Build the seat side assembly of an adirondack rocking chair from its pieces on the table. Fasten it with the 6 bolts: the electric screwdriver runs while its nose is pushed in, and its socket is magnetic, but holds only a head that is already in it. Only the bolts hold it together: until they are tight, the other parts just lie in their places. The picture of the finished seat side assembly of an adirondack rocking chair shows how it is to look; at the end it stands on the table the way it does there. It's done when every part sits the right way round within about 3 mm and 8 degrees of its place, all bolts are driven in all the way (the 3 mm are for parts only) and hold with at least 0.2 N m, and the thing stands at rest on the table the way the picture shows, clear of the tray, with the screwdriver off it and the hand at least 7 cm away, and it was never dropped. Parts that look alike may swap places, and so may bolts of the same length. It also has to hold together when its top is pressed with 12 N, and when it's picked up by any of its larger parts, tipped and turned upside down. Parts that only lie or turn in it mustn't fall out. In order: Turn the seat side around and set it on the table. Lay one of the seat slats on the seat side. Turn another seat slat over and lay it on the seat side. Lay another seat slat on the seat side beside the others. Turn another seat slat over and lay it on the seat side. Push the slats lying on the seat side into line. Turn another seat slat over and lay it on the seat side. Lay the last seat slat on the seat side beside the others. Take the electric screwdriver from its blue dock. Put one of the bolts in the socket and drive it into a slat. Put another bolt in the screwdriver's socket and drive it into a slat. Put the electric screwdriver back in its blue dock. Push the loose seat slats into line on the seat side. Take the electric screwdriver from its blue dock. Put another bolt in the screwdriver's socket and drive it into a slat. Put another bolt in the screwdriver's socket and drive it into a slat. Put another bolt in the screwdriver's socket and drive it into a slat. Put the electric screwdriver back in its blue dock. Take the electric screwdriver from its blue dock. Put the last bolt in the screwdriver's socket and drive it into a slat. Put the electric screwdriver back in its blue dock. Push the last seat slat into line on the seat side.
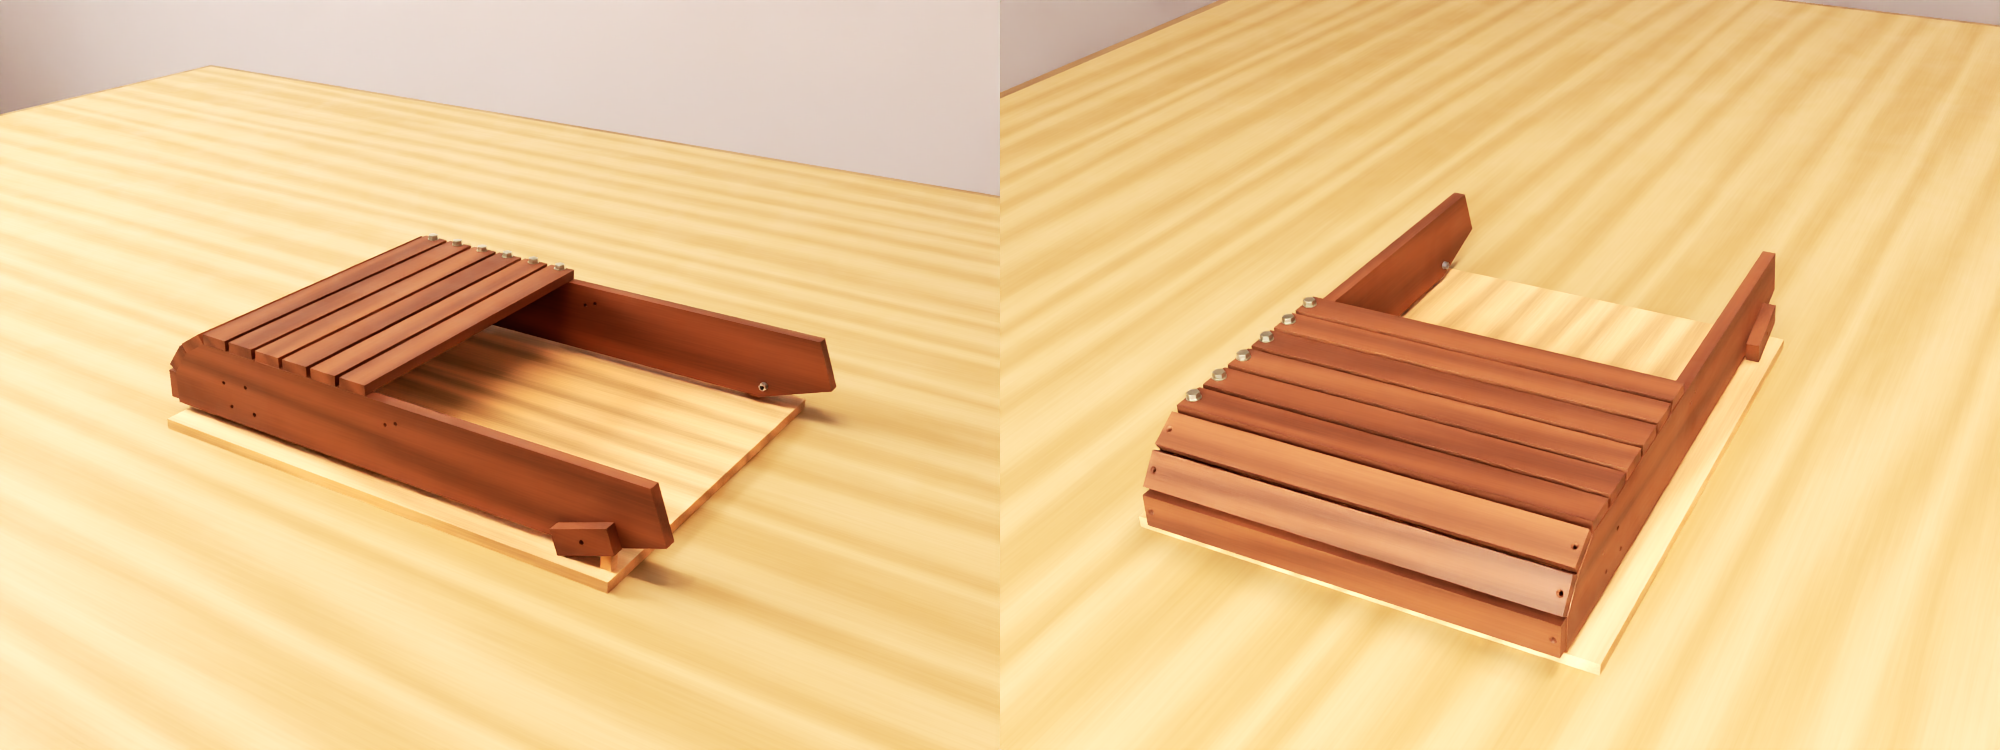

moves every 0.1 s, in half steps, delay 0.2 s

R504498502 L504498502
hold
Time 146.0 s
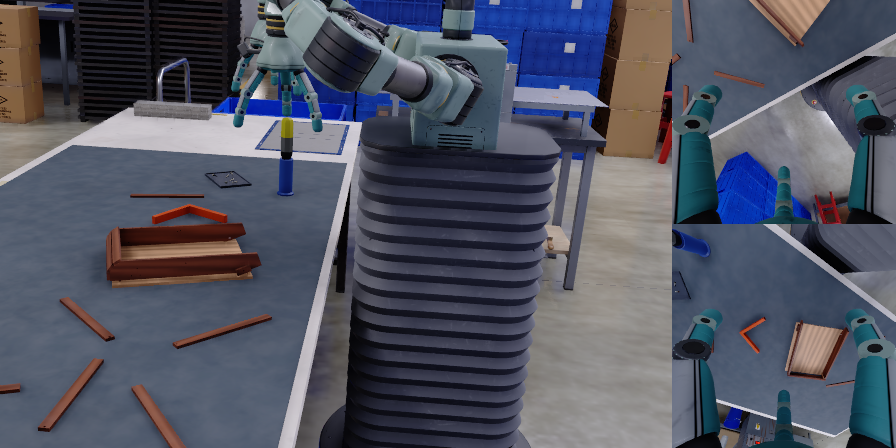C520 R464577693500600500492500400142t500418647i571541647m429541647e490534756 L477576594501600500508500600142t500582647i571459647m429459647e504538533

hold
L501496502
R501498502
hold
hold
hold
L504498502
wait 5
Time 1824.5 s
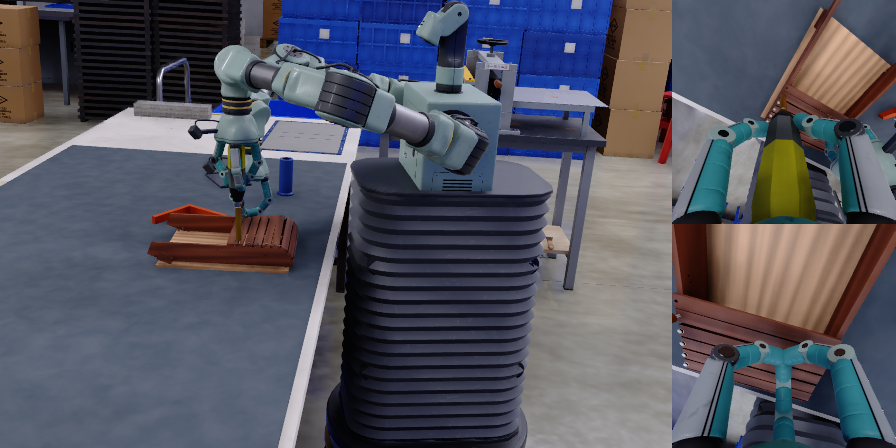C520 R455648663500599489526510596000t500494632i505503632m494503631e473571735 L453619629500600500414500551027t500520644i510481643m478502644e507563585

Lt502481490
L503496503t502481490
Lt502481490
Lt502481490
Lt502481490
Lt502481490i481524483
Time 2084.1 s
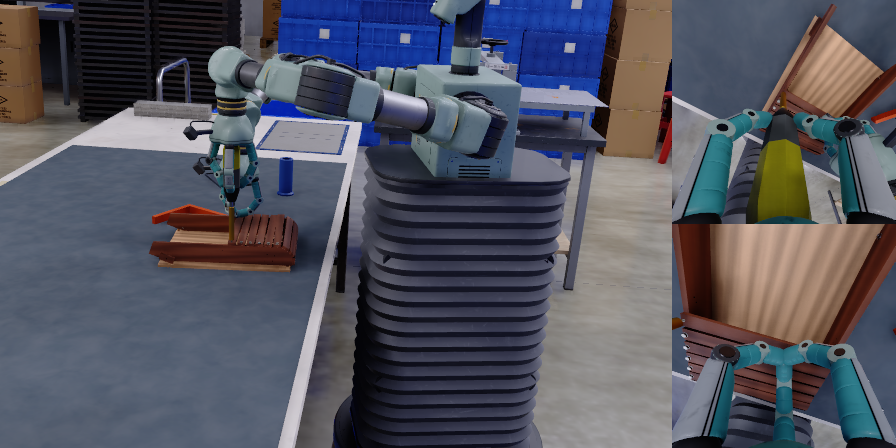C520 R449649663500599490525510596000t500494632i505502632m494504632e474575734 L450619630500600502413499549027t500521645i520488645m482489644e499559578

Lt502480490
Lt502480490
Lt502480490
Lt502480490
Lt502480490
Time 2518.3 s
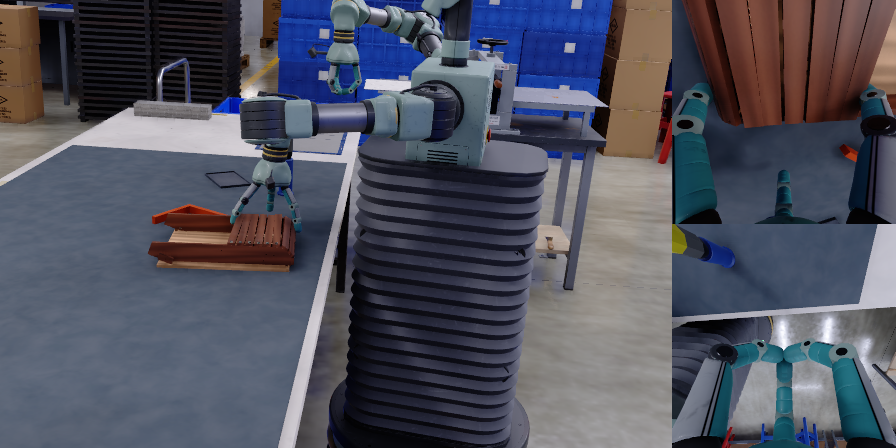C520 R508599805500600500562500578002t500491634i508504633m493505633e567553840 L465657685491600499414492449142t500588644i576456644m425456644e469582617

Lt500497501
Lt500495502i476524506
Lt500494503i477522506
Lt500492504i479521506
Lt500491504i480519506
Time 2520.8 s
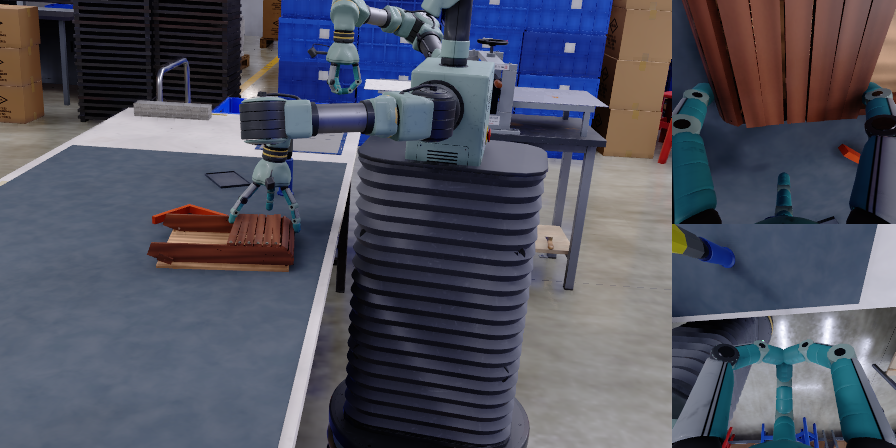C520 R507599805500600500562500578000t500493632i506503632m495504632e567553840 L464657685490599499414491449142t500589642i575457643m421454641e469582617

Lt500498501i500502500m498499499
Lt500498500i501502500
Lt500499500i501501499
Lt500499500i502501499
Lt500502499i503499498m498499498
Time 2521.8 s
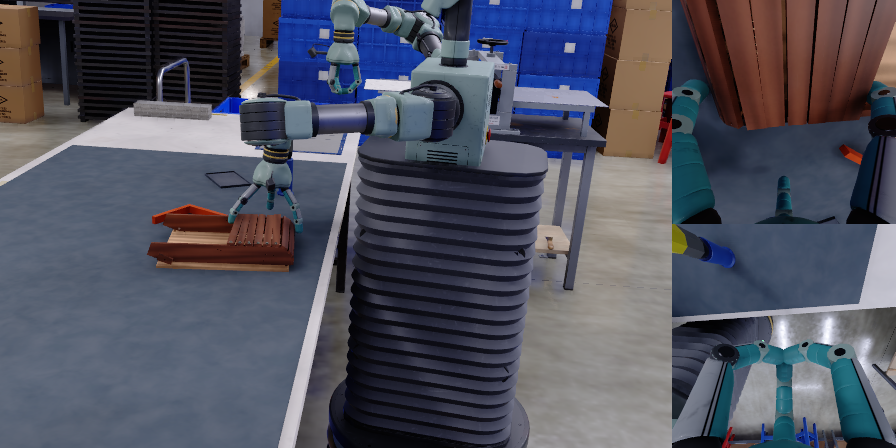C520 R508599805500600500562500578000t500493632i506503632m495504632e567553840 L465657685490599499414491449142t500592640i582454639m418452639e469582617

hold
Lt500502499
Lt500504498i502499499m498499499
Lt500504498
Lt500505497i503498497m497498497
Li502499498m498499498
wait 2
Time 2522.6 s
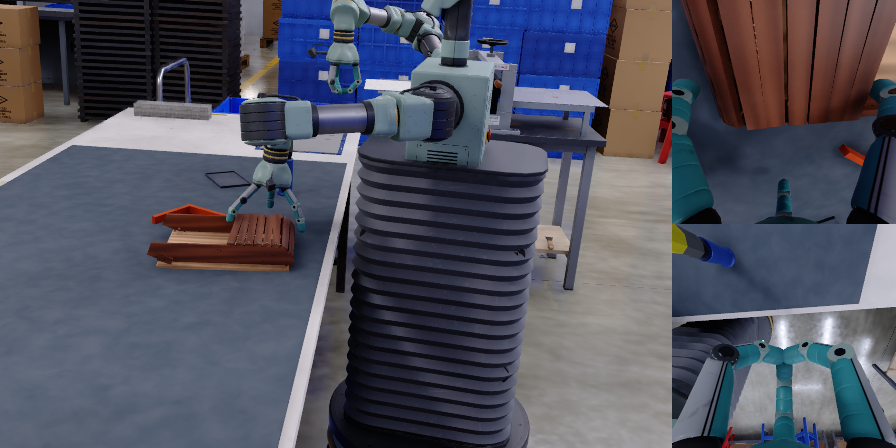C520 R507599805500600500562500578000t500493632i506503632m495504632e567553840 L465657685490599500415491449142t500600635i586450635m414450635e469582617

Lt500502498i503499498m498499498
Lm498499499
Li502499499m498499499
hold
Lt500502498i503498498m497499498
Lm498499499
Lt500504497i503498498m496498498
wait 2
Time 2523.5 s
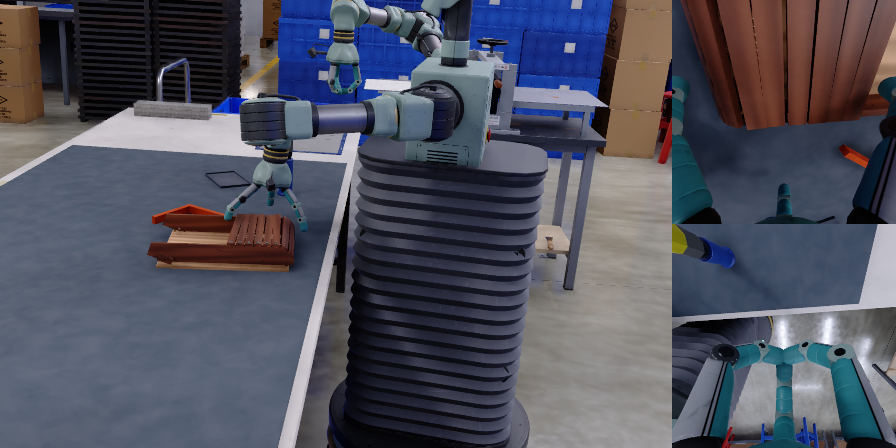C520 R507599805500600500562500578000t500493632i506503632m495504632e567553840 L465657685490599500415491449142t500605630i592447632m407447631e469582617

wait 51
L502496499t500502498i502498498m498499498
L502490499
L500482500i502499498
L500470500
L500458500
L502446499
L503438497
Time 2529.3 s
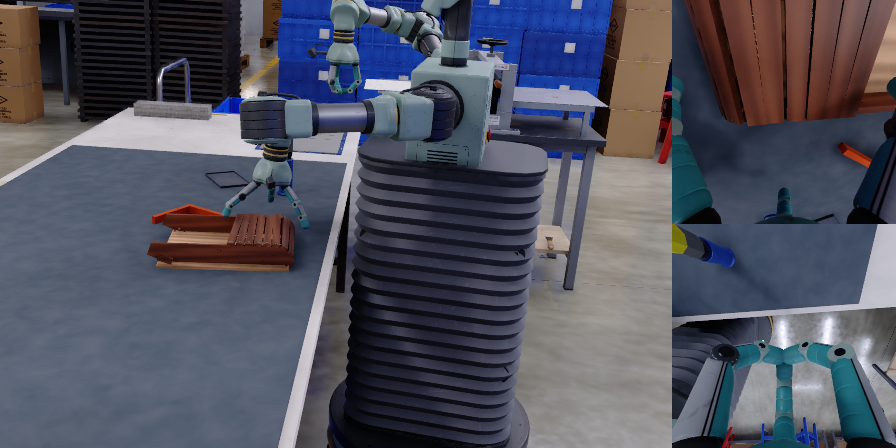C520 R507599805500600500562500578000t500493632i506503632m495504632e567553840 L465655685489599500415491449142t500608628i593446631m405446629e469580617

L502434496500504500500
L501432492499510498500
L500434484497526500500
L499438473496542498500e517446476
L500446459493564495500
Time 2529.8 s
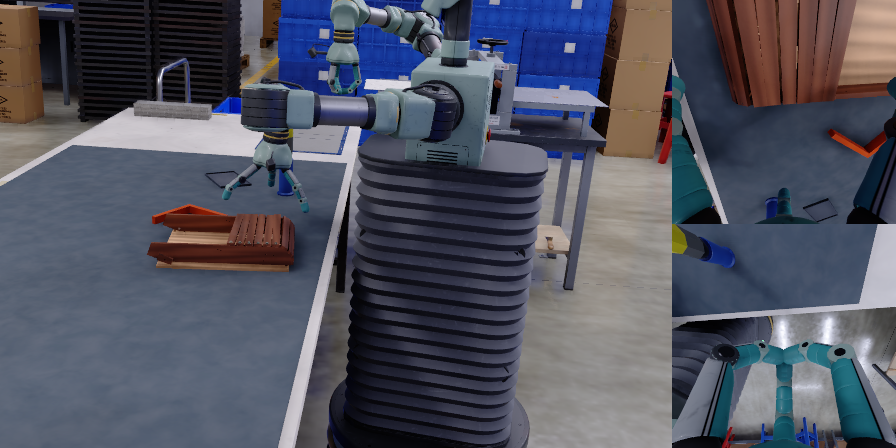C520 R508599805500600500562500578000t500493632i506503632m495504632e567553840 L465643685490599500413491451142t500608628i592447631m405446629e470572615

L498450447492580493500
L498454440492592493500
L498456437492598493500
L495458437494602492500
L493458434494602492500
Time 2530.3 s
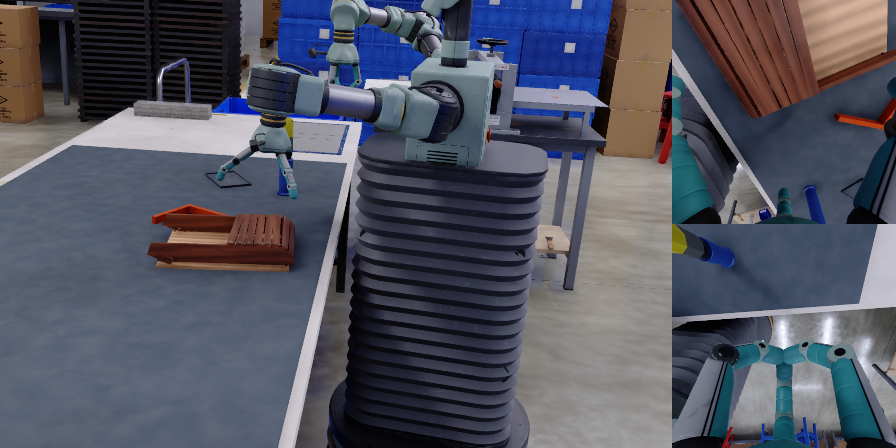C520 R508599805500600500562500578000t500493632i506503632m495504632e567553840 L464633676493600500400493496142t500608628i593447631m405446629e476563606

L491458432497602493500
L493460434497600493500
L493462441498594494500
L495466450498584494500
L495472463499564496500
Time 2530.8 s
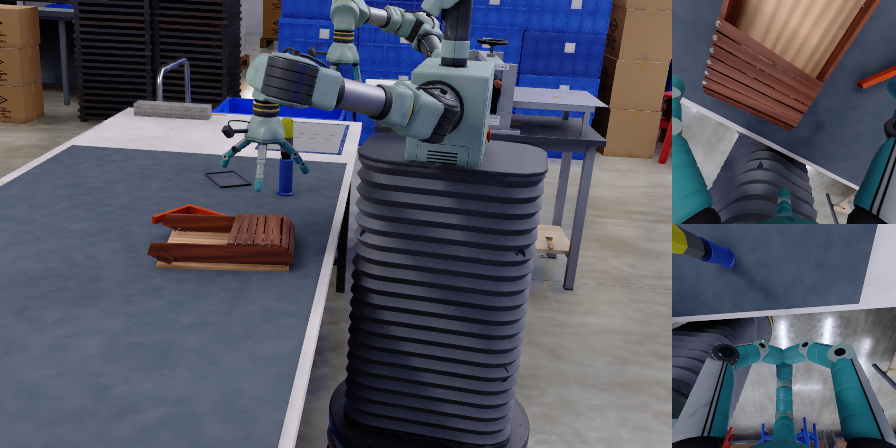C520 R507599805500600500562500578000t500493632i506503632m495504632e567553840 L463625663498600500420498561142t500608628i593447631m405446629e484557595

L499480473497546497500
L500488484499526498500
hold
hold
hold
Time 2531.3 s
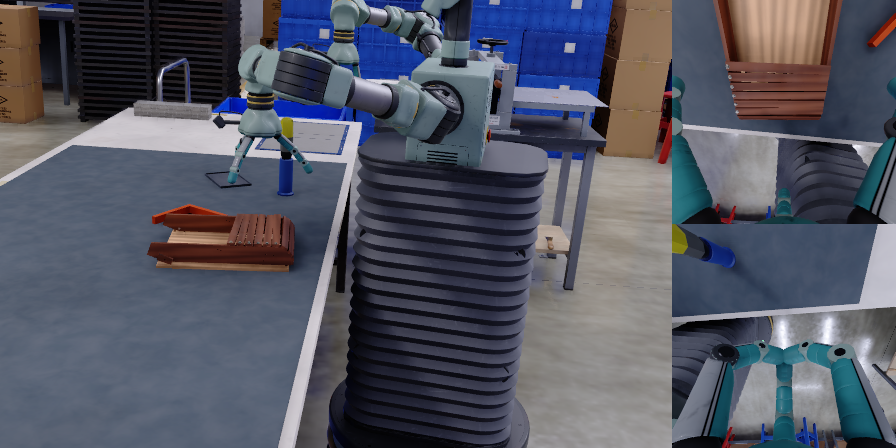C520 R507599804500600500562500578000t500493632i506503632m495504632e567553840 L462621657501600500449501586142t500608628i593447631m405446629e487556592

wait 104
Rt500508495i490495492m509494493
Rt500498504i499500503m500499503
Rt500471517i523514517m476513517
Rt500451518i544526519m455526519
Rt500439511i558534511m442534511
Rt500456501i546527499m459524501
Rt500470495i528517494m474515495
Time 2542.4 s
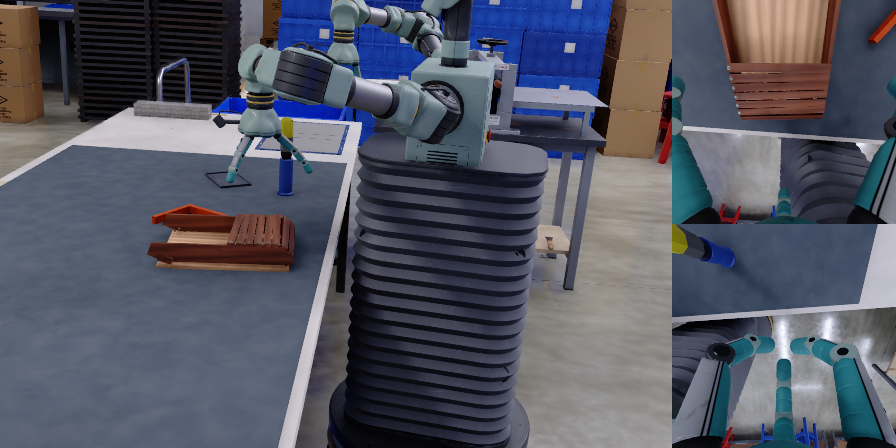C520 R507599804500600500562500578063t500459650i533519651m467519650e567553840 L462621657501600500449501586142t500608628i593447631m405446629e487556592

Rt500485496m487507496
Ri505503498
Rm496502499
hold
hold
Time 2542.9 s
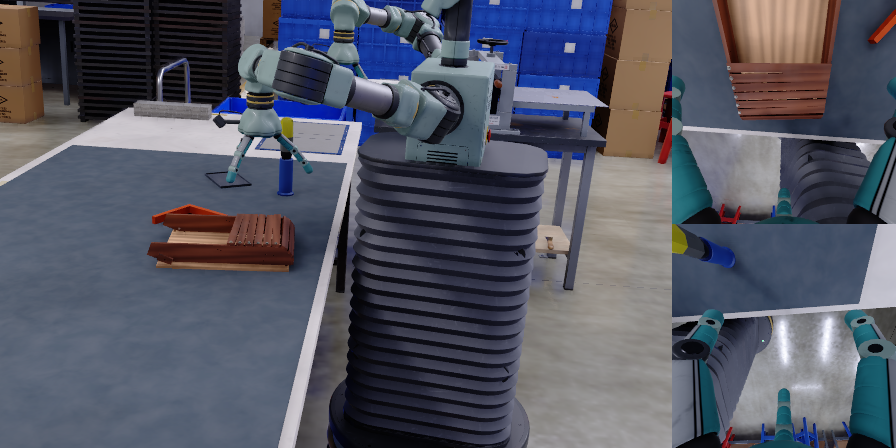C520 R507599804500600500562500578142t500418647i570541647m430540647e567553840 L462621657501600500449501586142t500608628i593447631m405446629e487556592

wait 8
R499498493 L496500498500496500500
R492498483500496500500 L485502497500490500500
R481498464500492500500 L465508492500480500500
R468500441500488500500 L443516487500468500500
R452500418500484500500 L420524480501454502500e483512517
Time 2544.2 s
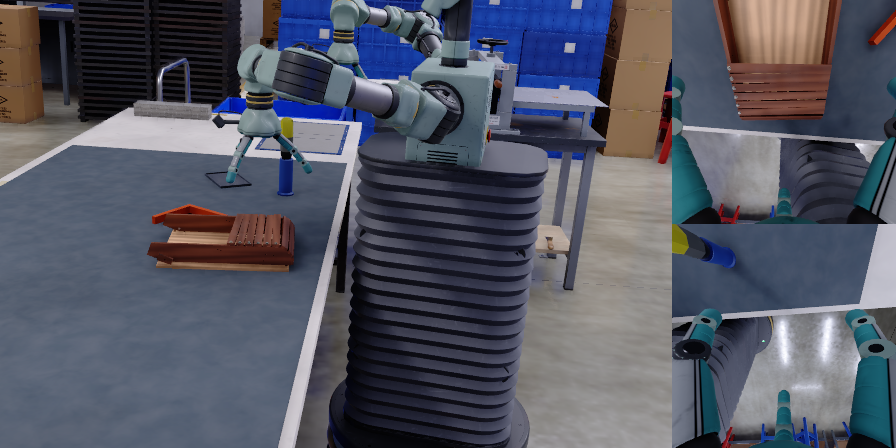C520 R507599803500600500562500579142t500418647i571541647m429541647e565552839 L461621657501600500447501585142t500608628i593447631m405446629e487556592

R438500398500480500500 L397532478501440502500
R427498384500476500500 L386538477500430503500
R423496377498474501500 L381542478498426501500
R422496372498474501500 L387542481498430501500
R425498370498474501500 L398538485500436503500
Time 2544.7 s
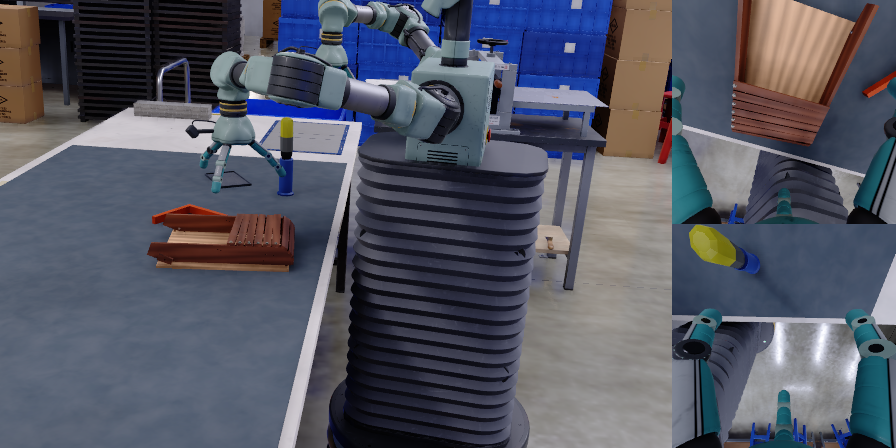C520 R496599786500600501551499586142t500418647i571541647m429541647e546546831 L444627653501600500421501561142t500608628i593447631m405446629e482559597

R430500369498474501500 L416530488500448503500
R431500370498474501500 L436522490500460503500
R431498373498474501500 L459512494501474502500
R429498377498474501500 L479506496
R429496380498476501500
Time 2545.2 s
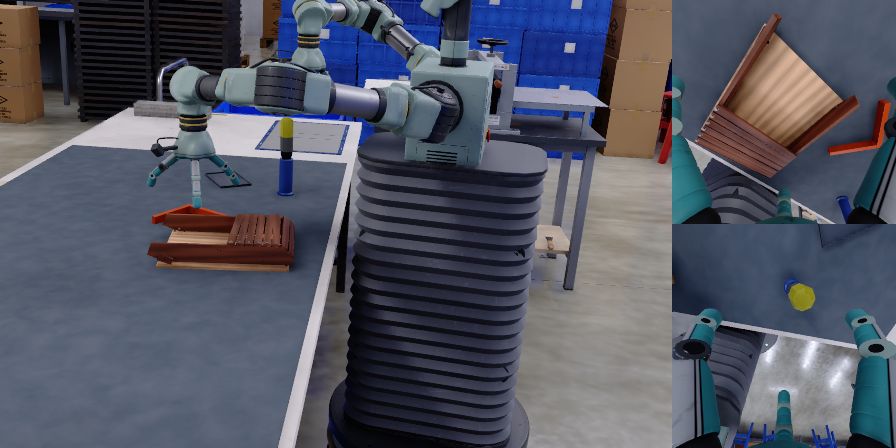C520 R481599761500600500535500594142t500418647i571541647m429541647e523542814 L425634650501600500404501526142t500608628i593447631m405446629e476564604

R430496379498476501500
R431498380498476501500
R430500382500474503500
R428504383500474503500
R428504383501474502500
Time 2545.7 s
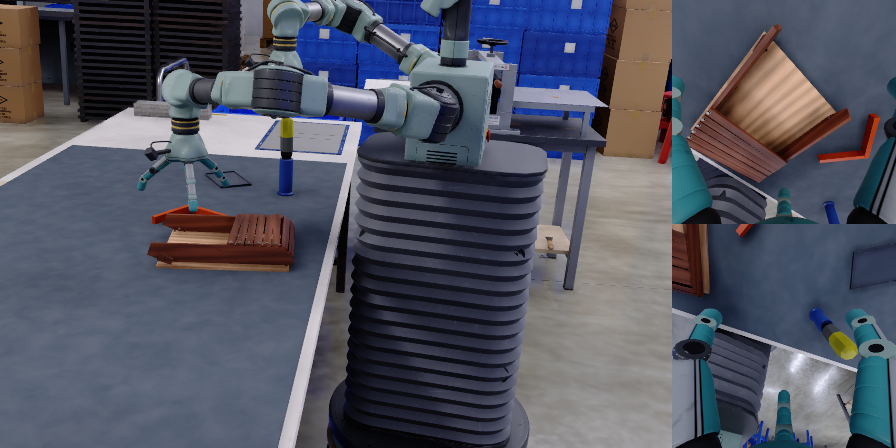C520 R467599736501600500519500598142t500418647i571541647m429541647e507541791 L423635650501600501403500522142t500608628i593447631m405446629e476565604

R430508385500476500500
R435512391498476501500
R444526406498480501500
R458544426500484503500
R474568449
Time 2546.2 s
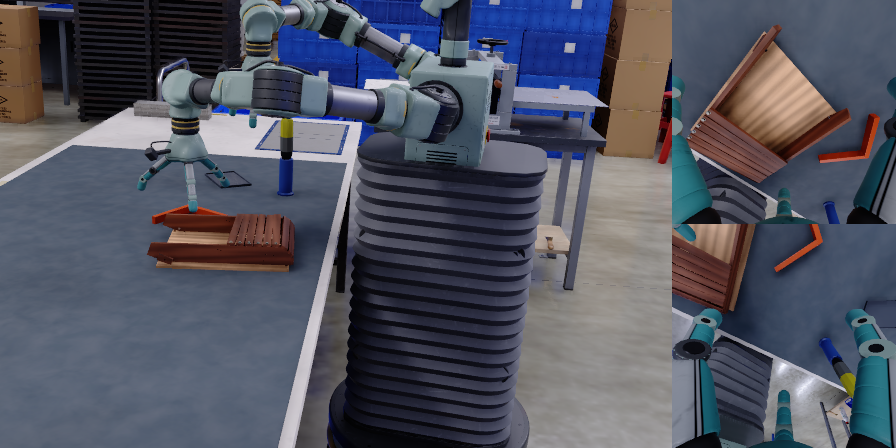C520 R453601713501600500502500600142t500418647i571541647m429541647e498544765 L423635650501600501403500523142t500608628i593447631m405446629e476565604

R492586471
R500598487498498501500
R500600497
R498602501
R501604502
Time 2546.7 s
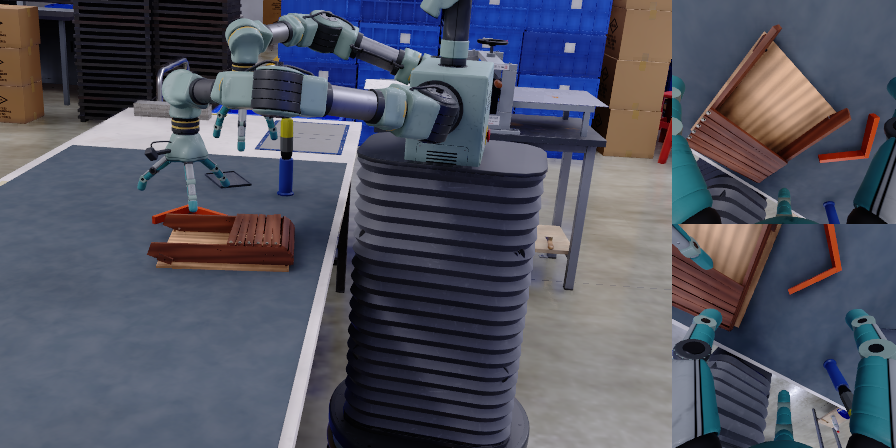C520 R448616705500600501496499600142t500418647i571541647m429541647e493554759 L423635650501600501403500523142t500608628i593447631m405446629e476565604

R504602499
R507594499
R508576501
R507556502
R505534503
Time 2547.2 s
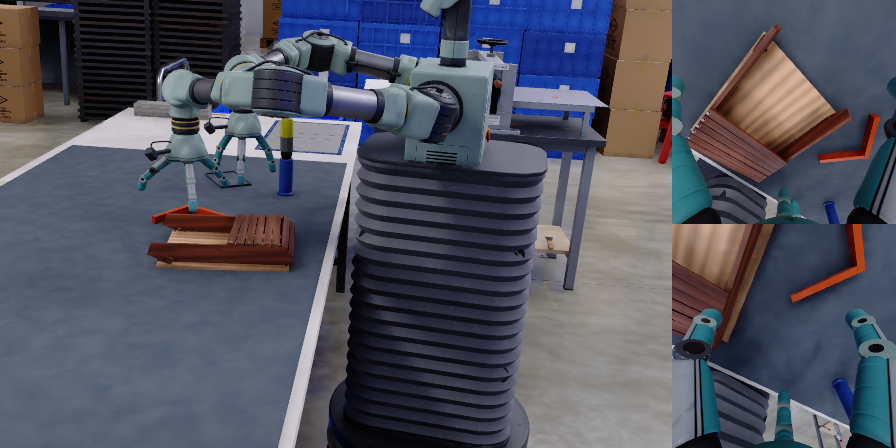C520 R448636704500600500496500600142t500418647i571541647m429541647e490566760 L423635650501600501403500523142t500608628i593447631m405446629e476565604

R504516505
hold
hold
hold
hold
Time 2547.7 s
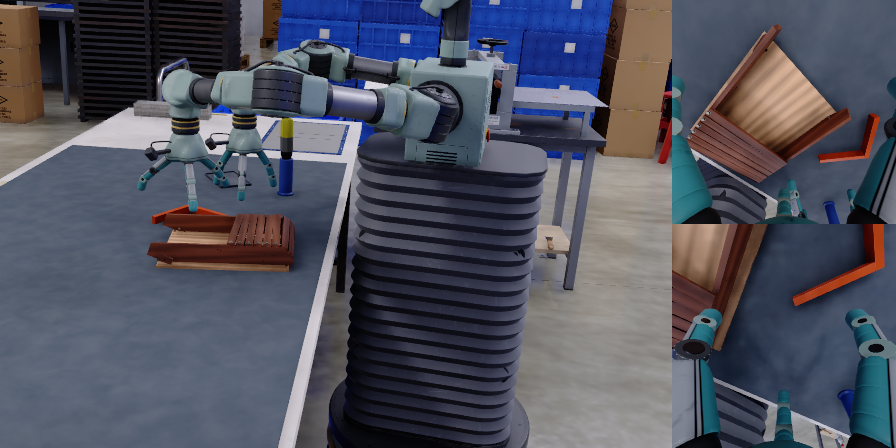C520 R448642705500600500496500600142t500418647i571541647m429541647e490569761 L423635650501600501403500523142t500608628i593447631m405446629e476565604

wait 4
Lt500496503i493504506m510505508
Lt500479513i445533520m558534522
Lt500438522i400560497m602559498
Lt500410511i389565444m611565444
R503498500 Lt500421499i431538390m569539390
Lt500453490i492501385m503500382
